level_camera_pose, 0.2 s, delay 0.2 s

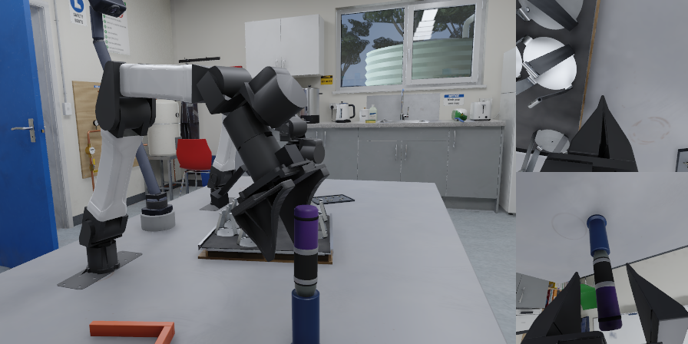R 28 194 524, 44 84 -33, 60 0 80, 68. L 55 303 1139, -2 100 -4, 18 4 98, 0. Camera 344, 0 16 99, 100 3 0
R507549381544584467560500580068 L514576535498600496518504598000

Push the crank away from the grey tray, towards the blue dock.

L514579532498600496519505598000
